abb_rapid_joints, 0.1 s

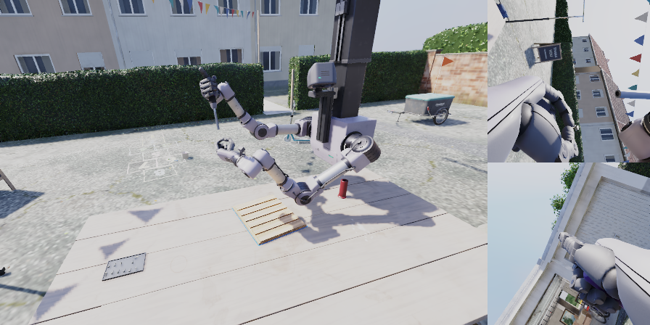R joints 88 -3 59 90 -65 61, 639 5 679, -44 83 34, 90 42 14, 0, tips 65 96 80, 21 37 69, 5 33 65, -11 31 63, -28 43 73. L joints 46 -12 97 67 -66 84, 629 -29 414, -18 -85 49, -90 35 26, 0, tips 16 -41 108, 21 -52 109, 5 -44 67, -12 -41 59, -28 -39 53. Torso joints 292. Base. Camera 820 956 734, -25 -88 -41, -95 29 -5
T_ROB_R: MoveAbsJ [88.4,-2.7,58.7,89.9,-65.2,60.5], vmax, fine, tool0;
T_ROB_R: g_MoveTo 0.0;
T_ROB_R: Set_thumb [65.0,95.5,79.8];
T_ROB_R: Set_index [21.0,36.7,69.5];
T_ROB_R: Set_middle [5.0,32.7,64.8];
T_ROB_R: Set_ring [-10.6,31.4,63.2];
T_ROB_R: Set_little [-28.0,43.5,72.8];
T_ROB_L: MoveAbsJ [46.2,-11.7,96.6,67.5,-66.2,83.6], vmax, fine, tool0;
T_ROB_L: g_MoveTo 0.0;
T_ROB_L: Set_thumb [16.1,-40.8,108.0];
T_ROB_L: Set_index [21.3,-52.0,109.0];
T_ROB_L: Set_middle [5.0,-44.3,66.7];
T_ROB_L: Set_ring [-11.6,-41.5,59.5];
T_ROB_L: Set_little [-27.5,-39.4,53.5];
Set_torso [291.7];
Set_base [0.0,0.0,0.0];

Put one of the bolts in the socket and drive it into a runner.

T_ROB_R: MoveAbsJ [88.8,-2.6,58.2,89.9,-65.2,60.3], vmax, fine, tool0;
T_ROB_R: Set_thumb [64.4,95.8,79.9];
T_ROB_R: Set_index [21.0,38.8,64.5];
T_ROB_R: Set_middle [5.0,37.3,59.0];
T_ROB_R: Set_ring [-10.6,34.1,59.3];
T_ROB_R: Set_little [-28.3,43.8,71.4];
T_ROB_L: MoveAbsJ [46.4,-11.7,96.3,67.4,-66.0,83.5], vmax, fine, tool0;
T_ROB_L: g_MoveTo 0.1;
T_ROB_L: Set_thumb [16.5,-43.0,107.5];
T_ROB_L: Set_index [21.3,-47.8,106.0];
T_ROB_L: Set_middle [5.0,-44.3,66.3];
T_ROB_L: Set_ring [-11.7,-41.5,59.5];
T_ROB_L: Set_little [-27.6,-39.4,53.5];
Set_base [-41.4,-21.5,5.4];
